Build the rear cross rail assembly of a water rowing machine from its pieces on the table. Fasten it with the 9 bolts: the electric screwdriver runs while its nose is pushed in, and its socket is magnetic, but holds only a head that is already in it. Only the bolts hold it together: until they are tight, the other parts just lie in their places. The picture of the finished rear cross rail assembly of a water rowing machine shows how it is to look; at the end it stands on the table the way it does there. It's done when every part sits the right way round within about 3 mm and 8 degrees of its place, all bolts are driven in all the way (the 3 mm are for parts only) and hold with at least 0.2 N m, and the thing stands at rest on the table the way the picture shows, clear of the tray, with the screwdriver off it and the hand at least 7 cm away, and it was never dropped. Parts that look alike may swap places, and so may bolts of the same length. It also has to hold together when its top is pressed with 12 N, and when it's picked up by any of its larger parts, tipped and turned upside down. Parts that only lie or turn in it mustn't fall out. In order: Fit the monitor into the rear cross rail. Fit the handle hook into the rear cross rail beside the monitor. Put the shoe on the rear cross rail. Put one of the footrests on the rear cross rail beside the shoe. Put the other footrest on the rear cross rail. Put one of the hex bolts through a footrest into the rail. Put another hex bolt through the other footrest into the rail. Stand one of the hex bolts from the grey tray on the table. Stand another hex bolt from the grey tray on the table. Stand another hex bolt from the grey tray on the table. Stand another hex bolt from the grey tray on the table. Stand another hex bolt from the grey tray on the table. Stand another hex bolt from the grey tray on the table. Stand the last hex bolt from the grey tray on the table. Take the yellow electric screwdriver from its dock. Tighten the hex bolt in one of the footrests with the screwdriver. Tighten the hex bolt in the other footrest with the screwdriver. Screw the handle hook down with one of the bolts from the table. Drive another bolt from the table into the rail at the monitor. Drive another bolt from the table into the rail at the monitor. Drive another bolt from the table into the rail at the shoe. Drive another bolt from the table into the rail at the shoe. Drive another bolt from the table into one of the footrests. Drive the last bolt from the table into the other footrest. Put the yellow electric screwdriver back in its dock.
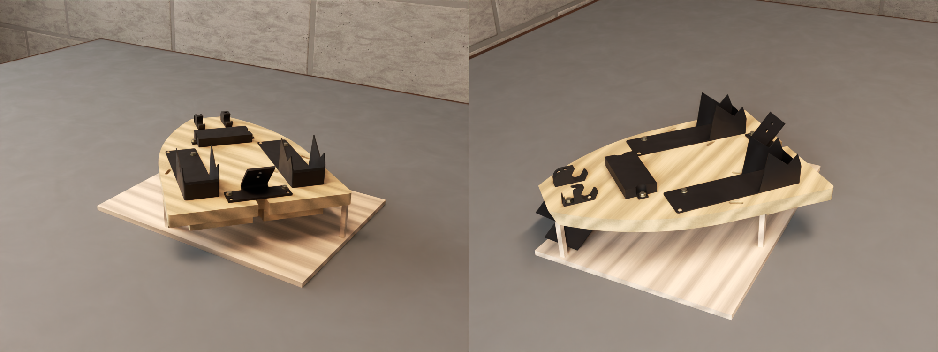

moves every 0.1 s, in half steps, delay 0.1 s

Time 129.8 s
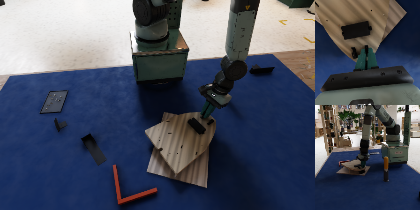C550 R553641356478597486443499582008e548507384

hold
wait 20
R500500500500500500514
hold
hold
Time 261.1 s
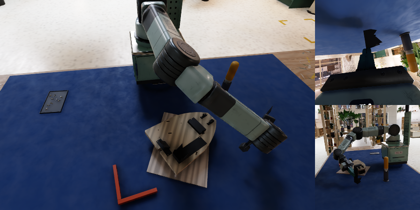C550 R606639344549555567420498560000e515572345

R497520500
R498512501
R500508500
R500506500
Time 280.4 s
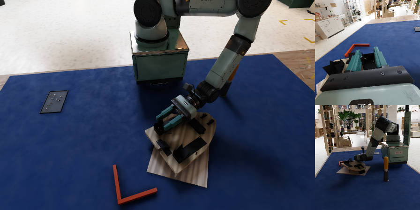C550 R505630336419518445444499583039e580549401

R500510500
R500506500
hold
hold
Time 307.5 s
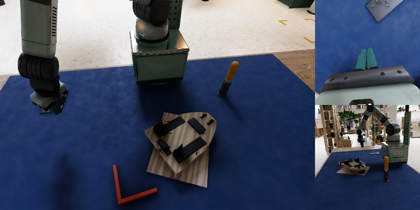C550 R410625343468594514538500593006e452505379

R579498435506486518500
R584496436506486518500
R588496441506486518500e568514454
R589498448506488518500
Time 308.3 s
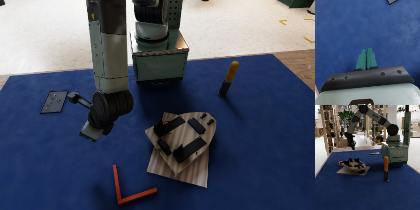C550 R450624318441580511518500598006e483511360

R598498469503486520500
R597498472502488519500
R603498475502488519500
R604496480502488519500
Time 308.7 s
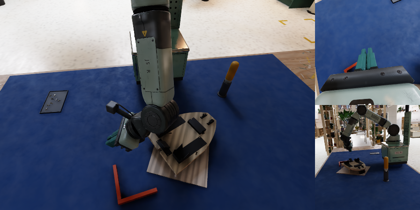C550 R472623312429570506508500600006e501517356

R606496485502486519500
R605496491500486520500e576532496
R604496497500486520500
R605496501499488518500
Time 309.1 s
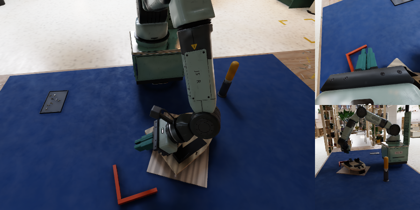C550 R491622310420560500500500600006e518523355

R605498507499488518500
R604500512499486518500
R605504517498486520500
R602508519498488520500
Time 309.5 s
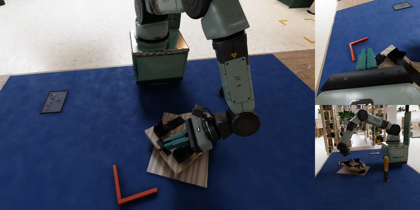C550 R517622312412547490489500599006e535531358

R601514525498488520500
R596520529496486518500
R589536529497486515500e564568526
R576550529498490514500
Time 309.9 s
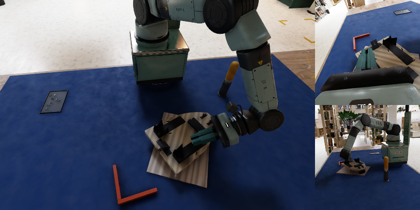C550 R535625317409536482480500598006e551544364

R543556519499494508500
R515552506
R500534500
R500514500500500500500
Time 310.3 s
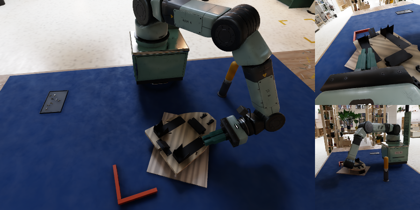C550 R543637321408531478477500597006e556556366

hold
hold
hold
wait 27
R497502502
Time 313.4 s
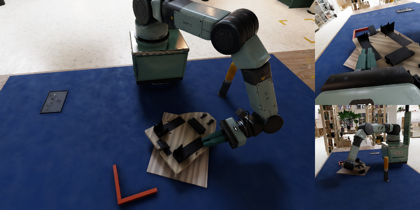C550 R543637321408531478477500597006e556556366

R495504507500500497500
R495504507
hold
hold
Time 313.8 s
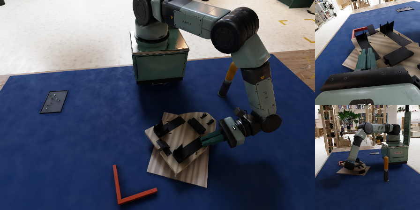C550 R543638322408533478477500597006e556555366

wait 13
R500502500
hold
R500502500
R500502500
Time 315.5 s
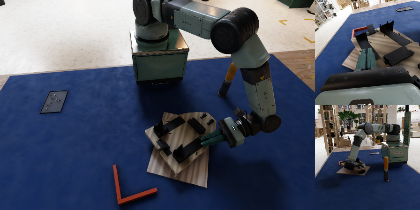C550 R543638322408533478477500597006e556555366

hold
R500502500
R500502500
R500504500
hold
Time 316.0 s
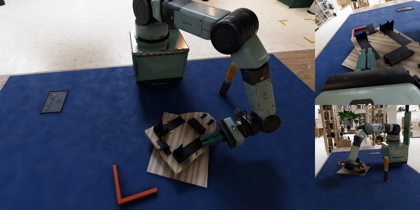C550 R543639321408533478477500597006e556556366

R500502500
R500502500
hold
R500502500
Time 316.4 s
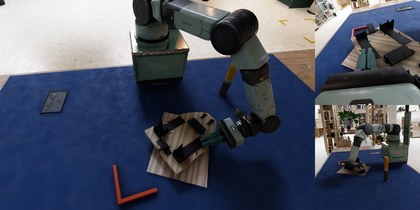C550 R543639321408533478477500597006e556556366

R500502500
R500504500
hold
hold
hold
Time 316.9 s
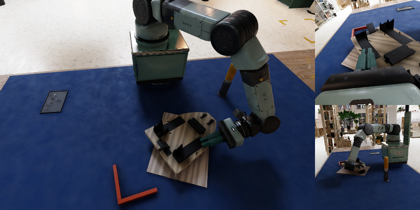C550 R543640321408532478477500597006e556557366

hold
Re532494531
hold
R500502500500500500515
R498500501500500500508
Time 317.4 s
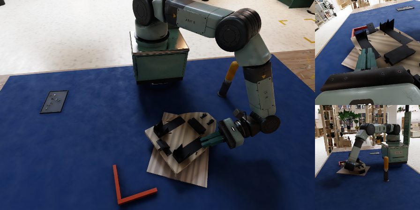C550 R543640321408532478477500597006e560557370

hold
hold
hold
hold
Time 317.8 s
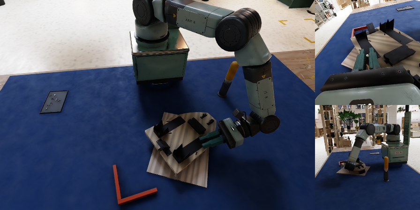C550 R543640322408532478477500597014e560556370

hold
hold
hold
Re507500505
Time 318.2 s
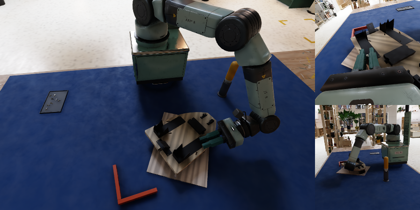C550 R543640322408532478477500597014e560556370

hold
hold
hold
hold
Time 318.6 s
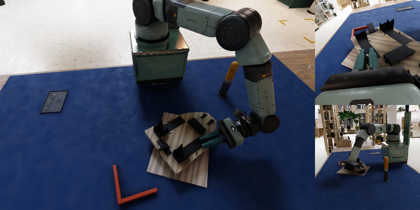C550 R543640322408532478477500597014e561556371

hold
hold
hold
hold
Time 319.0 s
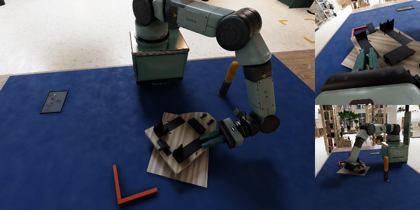C550 R543640322408532478477500597014e561556371

hold
hold
hold
hold
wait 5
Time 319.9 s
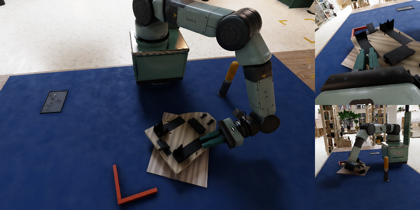C550 R543640322408532478477500597014e561556370

hold
hold
hold
hold
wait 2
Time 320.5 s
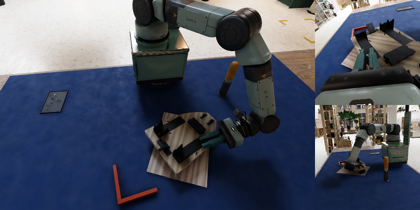C550 R543640322408532478477500597014e561556370

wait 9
R500498500
R500482500502502496500
R500468500503506488500
R498472501504518469500
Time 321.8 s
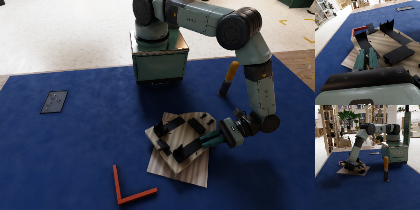C550 R543637322409535479478500597014e559551370

R497486505506528452504
R498494507505534442500
R501498504503536439500
R502500503497536438500
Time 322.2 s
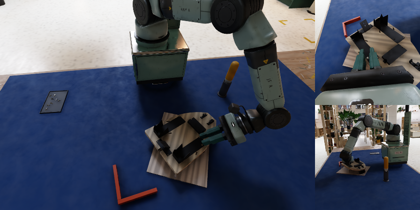C550 R542634323428570501502501600018e545534363

R502500503495534438500
R504500502490536439500
R506500498487536439500
R506500495483534440503
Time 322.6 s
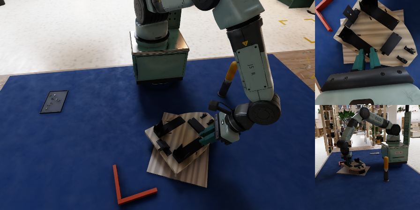C550 R543635323461592509524501597018e526519360

R505502493481532446500
R503508495482526458500
R502512496488518471496
R502508499494510487500
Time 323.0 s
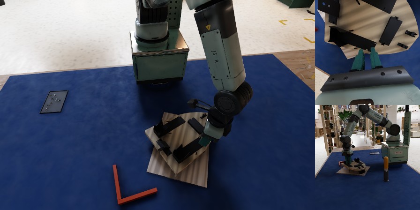C550 R544636322497600501544501590021e513512360

R500502500
R500500500499500498500
hold
hold
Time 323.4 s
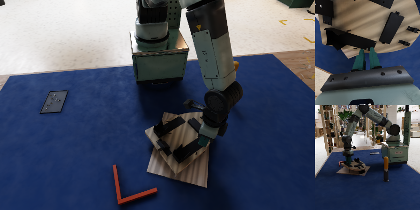C550 R544636322501600499546501589017e512512360

hold
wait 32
R500500500500498500497
R502506499503496500500
R503514500503492500507
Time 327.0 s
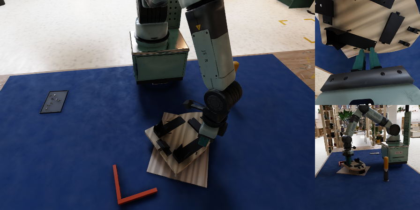C550 R544637322500600500545500589016e512513360

R503516500
R500516500
R499516498
R500516500
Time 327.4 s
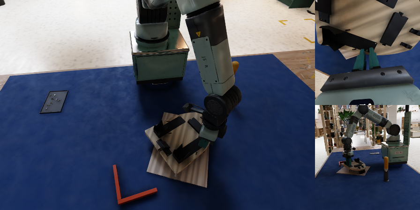C550 R544640322500600500543500590014e513515358

R500512500
R500510500500500500497
hold
hold
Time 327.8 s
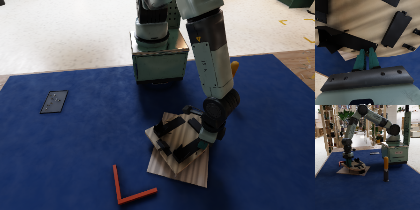C550 R544642322500600500543500590011e513517358

hold
R500500500500500500497
hold
R500500500500500500497
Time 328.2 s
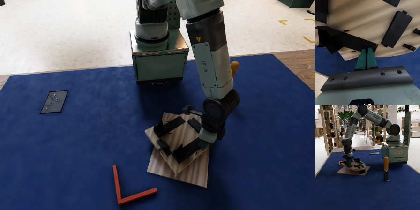C550 R544642322500600500543500590007e513517358

hold
hold
R500500500500500500507
hold
hold
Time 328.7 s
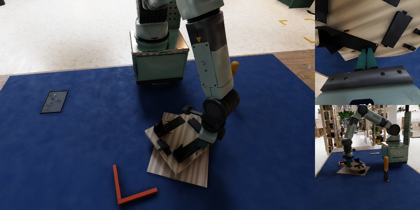C550 R544642322500600500543500590006e513517358

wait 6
Re511498504
hold
hold
R500502500
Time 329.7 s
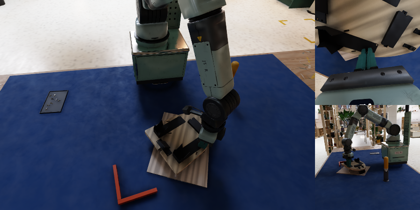C550 R544642322500600500543500590006e515516358

hold
R500504500
hold
hold
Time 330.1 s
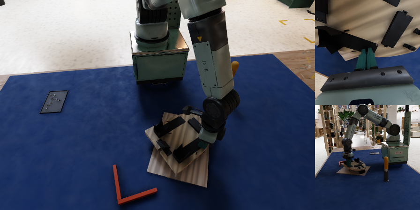C550 R544642321500600500543500590006e515516358

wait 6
R501502502500500500514
R501502502500500500508
R501502502498500501511
R500496500
R499490498500500500500
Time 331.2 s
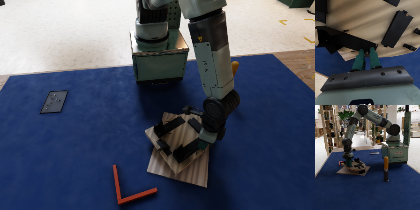C550 R544643322500600499543500590017e515516358

R497484500
R500480500
R501478502
R500478500
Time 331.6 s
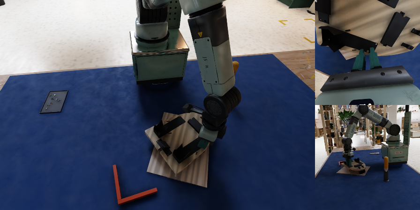C550 R544638322500600500543500590017e514514360

R500486500
hold
hold
hold
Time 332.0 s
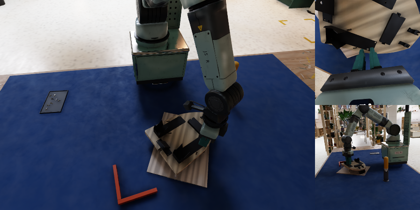C550 R544637322500600500543500590017e514512360

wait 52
R497484500
R492466496500502500500
R466458486500508500500
R433462474500516500500
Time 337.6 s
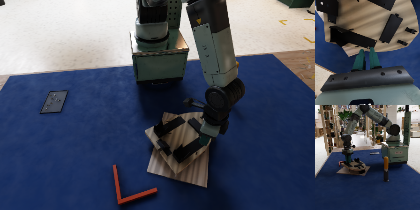C550 R539630320500600499547500589017e511509362

R410470467500522500500
R404482469500524500500
R399490472500524500500
R395494476499524498500
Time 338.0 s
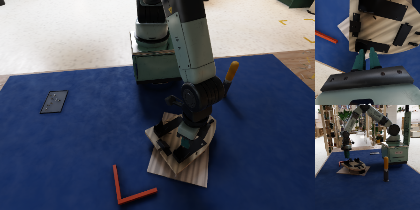C550 R521626314500600499559500580017e499506363

R394496482499524498500
R396496488500524500500
R394498492500524500500
R395498496500524500500
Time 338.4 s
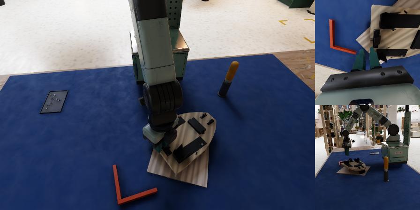C550 R495626311501600499574500567017e486505364

R396500500500524500500
R397500505500524500500
R396500510497522500500
R397500515497522500500
